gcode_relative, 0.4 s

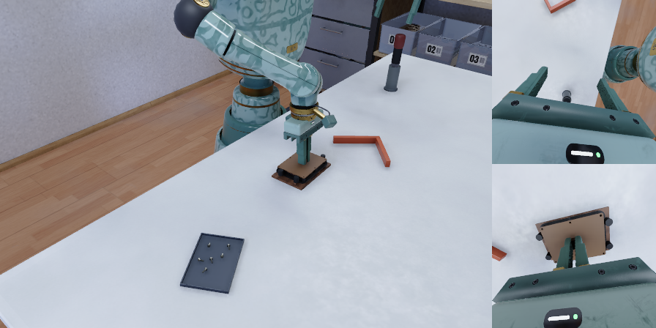R 470 -361 801, 8 1 -100, 5 -100 0, 7. L 411 156 1040, 0 -42 -91, -100 0 0, 95. Base. Camera 1021 -1204 1446, -55 62 -55, 75 67 0

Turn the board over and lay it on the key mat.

T1 G91 G1 X-0.2 Y-0.4 Z0.0 A0.0 B0.0 C0.0 S21.8
